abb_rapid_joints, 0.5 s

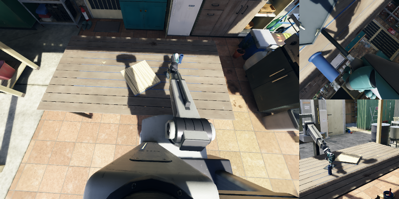R joints 1 63 83 -144 -22 52, 758 -95 128, 63 -77 -5, 76 63 -18, 0, tips 35 66 102, 18 32 74, 5 29 74, -8 26 68, -19 27 69. Torso joints 690. Base. Camera 10 173 884, 36 1 -93, 3 -100 0
MoveAbsJ [1.0,62.9,82.9,-144.1,-22.4,51.7], vmax, fine, tool0;
g_MoveTo 0.0;
Set_thumb [35.2,65.6,101.7];
Set_index [18.3,31.9,74.4];
Set_middle [5.1,29.1,73.9];
Set_ring [-8.3,26.0,68.3];
Set_little [-19.3,27.4,69.1];
Set_torso [690.2];
Set_base [0.0,0.0,0.0];

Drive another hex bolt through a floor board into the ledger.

MoveAbsJ [1.1,62.6,83.7,-144.3,-22.5,52.0], vmax, fine, tool0;
Set_thumb [34.2,67.2,100.6];
Set_index [19.6,31.8,74.0];
Set_middle [5.2,29.1,73.8];
Set_ring [-8.6,28.0,54.4];
Set_little [-17.8,27.8,47.1];
Set_base [0.1,0.1,0.0];
